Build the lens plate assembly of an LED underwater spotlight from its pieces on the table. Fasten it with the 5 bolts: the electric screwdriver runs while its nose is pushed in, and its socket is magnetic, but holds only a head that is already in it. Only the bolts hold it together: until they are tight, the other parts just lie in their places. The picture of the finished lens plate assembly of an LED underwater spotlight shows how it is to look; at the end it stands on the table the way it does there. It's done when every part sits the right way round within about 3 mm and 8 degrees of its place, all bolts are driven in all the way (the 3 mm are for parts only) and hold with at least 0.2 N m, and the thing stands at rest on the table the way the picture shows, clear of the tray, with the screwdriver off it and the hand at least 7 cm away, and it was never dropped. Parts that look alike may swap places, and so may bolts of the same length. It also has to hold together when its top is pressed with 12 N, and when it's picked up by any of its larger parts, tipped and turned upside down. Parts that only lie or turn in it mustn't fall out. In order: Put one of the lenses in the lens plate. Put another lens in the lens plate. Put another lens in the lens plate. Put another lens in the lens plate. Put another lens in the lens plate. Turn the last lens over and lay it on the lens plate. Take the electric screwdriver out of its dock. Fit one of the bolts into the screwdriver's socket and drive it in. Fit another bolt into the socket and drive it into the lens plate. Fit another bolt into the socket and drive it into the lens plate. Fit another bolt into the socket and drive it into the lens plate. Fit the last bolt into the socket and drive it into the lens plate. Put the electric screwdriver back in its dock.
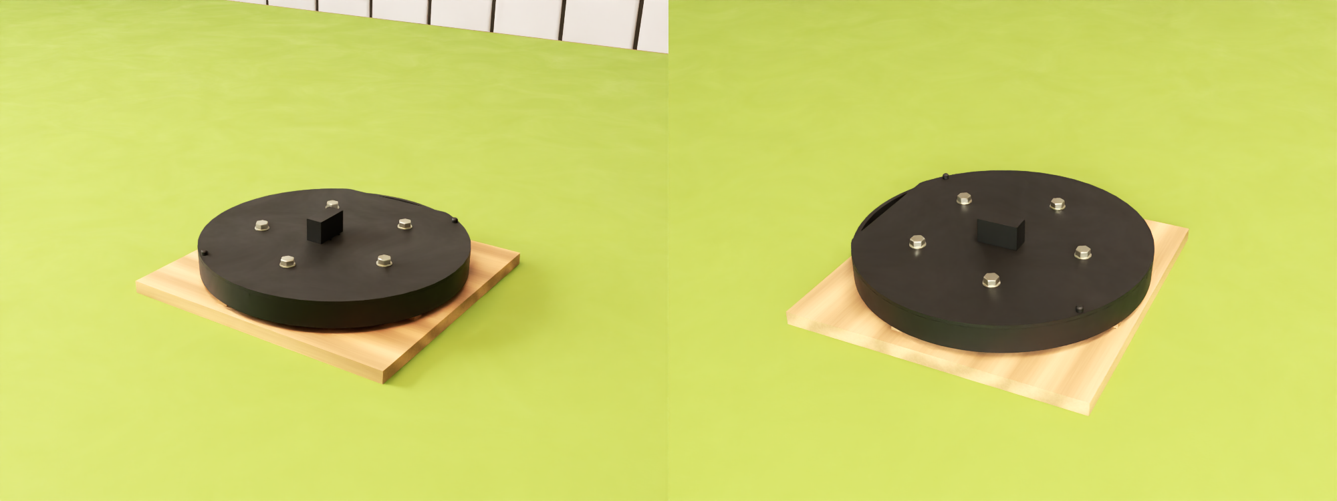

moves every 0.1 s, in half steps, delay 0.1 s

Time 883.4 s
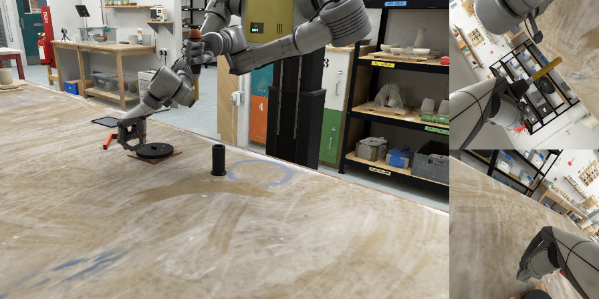C521 R430601511499600501404500474000t519546622i519557623m507548568r489546561e460558607 L482529480508507401600496507000t522436615i522459573m505460572r490463566e573505485

Rt501506497 Lm499490492
Rt501506497
Rt501506497
Rt501506497
Rt501506497
Rt501506497
Rt501506497
Rt501506497 Lr500492492
Rt501506497 Lm500491491
Rt501506497
Rt501506497
Rt501506497 Lr499492493
Rt501506497
Rt501506497 Lm501490492
Rt501506497
Rt501506497
Rt501506497 Lm500490492
Rt501506497
Rt501506497
Rt501506497
Rt501506497
Rt501506497
Rt501506497
R500492504t501506497 Lr499492494
R502484505t501506497
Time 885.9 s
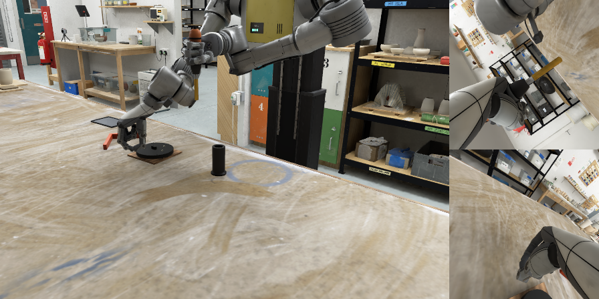C521 R430601511499600501404500474000t519546622i519557623m507548568r489546561e460558607 L482529480508507401600496507000t522436615i522459573m506460572r490463566e573505485

R501470503t501506497e489488495 Lm499490492
R497454501499498502500t501506497
R487442495495494507500t501506497
R474442489493486512500t501506497
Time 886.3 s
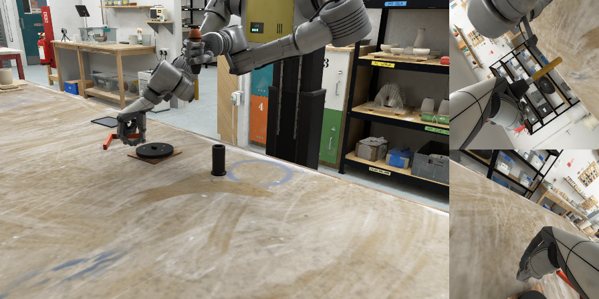C521 R429594510498600500404498473000t519546622i519557623m507548568r489546561e457556607 L482529480508507401600496507000t522436615i522459573m505460572r490463566e573505485

R459440483489478517500t501506497
R454440481485474520500t501506497
R452442480484474522500t501506497 Lm500490492
R454444481486472522500t501506497e454478522
